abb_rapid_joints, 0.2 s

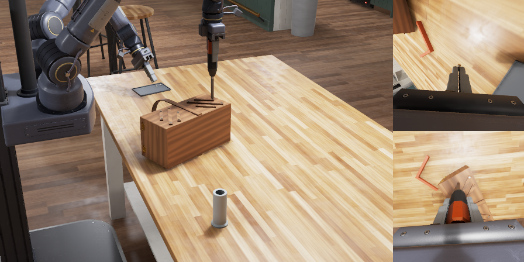R joints -13 42 -7 68 -16 74 13, 574 -171 1076, 0 -1 -100, 0 -100 1, 32. L joints 37 46 10 105 39 27 -51, 475 253 859, 32 -56 -77, -20 75 -63, 2. Torso joints 579. Base. Camera -83 -1859 1673, 30 85 -44, 94 -34 -1
T_ROB_R: MoveAbsJ [-13.3,41.8,-6.6,67.8,-16.3,74.1,13.1], vmax, fine, tool0;
T_ROB_R: g_MoveTo 31.6;
T_ROB_L: MoveAbsJ [37.3,45.9,9.7,104.7,39.0,26.7,-51.0], vmax, fine, tool0;
T_ROB_L: g_MoveTo 1.8;
Set_torso [579.3];
Set_base [0.0,0.0,0.0];

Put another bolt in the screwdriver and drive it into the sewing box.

T_ROB_R: MoveAbsJ [-13.1,42.1,-6.5,68.2,-16.2,73.3,13.1], vmax, fine, tool0;
T_ROB_R: g_MoveTo 0.7;
T_ROB_L: MoveAbsJ [40.3,46.2,12.8,107.8,48.6,28.4,-45.0], vmax, fine, tool0;
T_ROB_L: g_MoveTo 0.1;
Set_base [0.0,-0.1,0.0];
